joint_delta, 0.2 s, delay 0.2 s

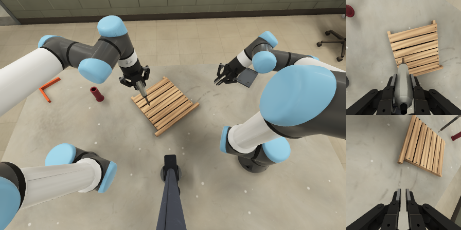R joints -18 -7 129 107 61 11, 444 -279 148, -6 54 -84, 55 72 42, 10. L joints 23 -14 117 106 85 46, 359 121 257, 2 -11 -99, 38 -92 11, 27. Camera -97 -3 844, 45 -2 -89, -5 -100 0

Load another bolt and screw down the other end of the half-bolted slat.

R484539456545599229500 L495509504480545490490
